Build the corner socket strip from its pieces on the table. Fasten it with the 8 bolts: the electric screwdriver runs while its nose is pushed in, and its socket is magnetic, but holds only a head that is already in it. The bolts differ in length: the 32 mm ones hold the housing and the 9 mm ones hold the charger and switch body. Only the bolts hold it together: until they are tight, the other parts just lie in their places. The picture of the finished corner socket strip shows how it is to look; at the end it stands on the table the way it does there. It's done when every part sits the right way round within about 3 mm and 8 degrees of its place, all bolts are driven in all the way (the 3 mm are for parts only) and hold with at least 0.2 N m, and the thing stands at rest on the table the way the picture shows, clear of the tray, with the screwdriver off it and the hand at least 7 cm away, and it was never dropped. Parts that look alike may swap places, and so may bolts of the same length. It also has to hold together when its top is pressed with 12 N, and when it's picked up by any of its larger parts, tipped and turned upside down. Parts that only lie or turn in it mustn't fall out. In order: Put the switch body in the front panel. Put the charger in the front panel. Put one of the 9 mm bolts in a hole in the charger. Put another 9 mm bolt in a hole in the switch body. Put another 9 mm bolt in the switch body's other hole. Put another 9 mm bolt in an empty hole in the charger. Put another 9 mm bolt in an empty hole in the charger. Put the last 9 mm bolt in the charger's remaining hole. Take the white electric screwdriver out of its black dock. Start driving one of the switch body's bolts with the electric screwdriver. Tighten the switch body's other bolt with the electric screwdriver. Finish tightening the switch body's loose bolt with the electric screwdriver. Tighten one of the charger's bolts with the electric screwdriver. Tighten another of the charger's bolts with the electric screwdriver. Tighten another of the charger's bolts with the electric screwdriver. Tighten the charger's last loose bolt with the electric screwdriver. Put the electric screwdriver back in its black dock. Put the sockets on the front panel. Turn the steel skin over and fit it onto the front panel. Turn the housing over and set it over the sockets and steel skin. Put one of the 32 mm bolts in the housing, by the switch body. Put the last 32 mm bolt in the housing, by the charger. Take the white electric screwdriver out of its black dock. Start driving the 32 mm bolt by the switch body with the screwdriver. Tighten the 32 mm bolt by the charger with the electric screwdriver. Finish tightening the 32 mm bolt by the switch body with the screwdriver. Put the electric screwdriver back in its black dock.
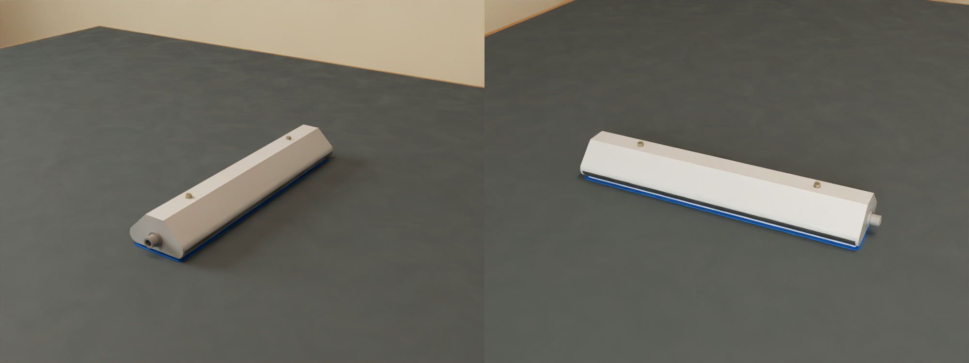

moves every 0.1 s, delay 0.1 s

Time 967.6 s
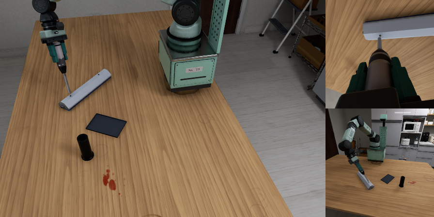C545 R392669495515590460557525578036e451573535

R504482472504500501500
R506483461505500502500e507488476
R507483455505500502500
R508483454505500502500
R508482456505500503500
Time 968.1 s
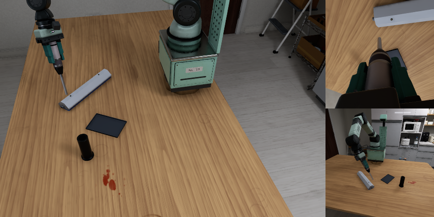C545 R394660478514593467556520580036e454568524

R512484454505500503500
R514486456505500502500
R515487455505500502500
R515488456506500502500
R517490455506500502500
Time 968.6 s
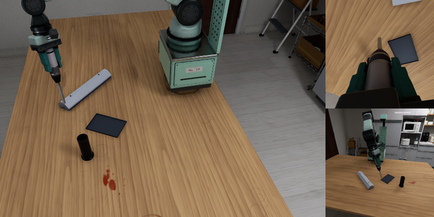C545 R400652454509597476556515582036e459564507

R518492457505500502500
R521492456505500503500
R522493459505500503500
R526495458505500502500
R528497459505500502500
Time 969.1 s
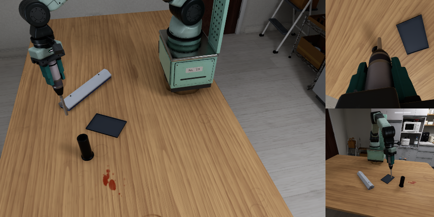C545 R410648431505599487555508583036e466564489

R529498461506499502500
R527498463505500502500
R525498466504500502500
R522498470504500501500
R517498477503500501500
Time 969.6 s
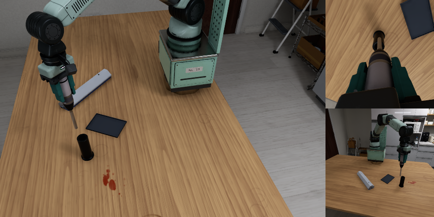C545 R425648410501600496555502584036e474568473

R510499486502500501500
R504499493
hold
hold
hold
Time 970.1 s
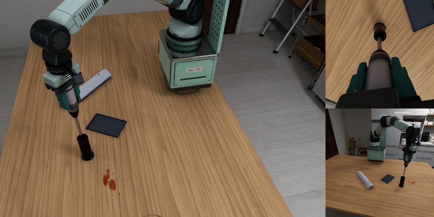C545 R430647403500600500555500584036e476572468

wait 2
R501505501
R501513501
R500523501
R500532502
R500536502e492512497
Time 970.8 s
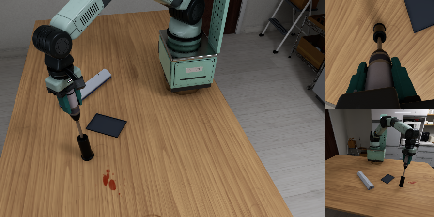C545 R430653403500600500555500584036e476573467

R501535501
R501534501
R501532501500500501500
R500525500
R500517500
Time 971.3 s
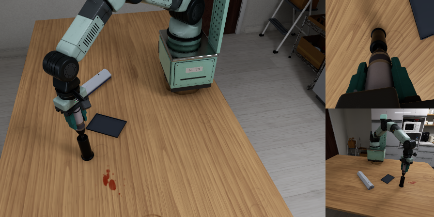C545 R430673404500600500555500584036e473580465

R499508500
R499502500
R500500500
hold
hold
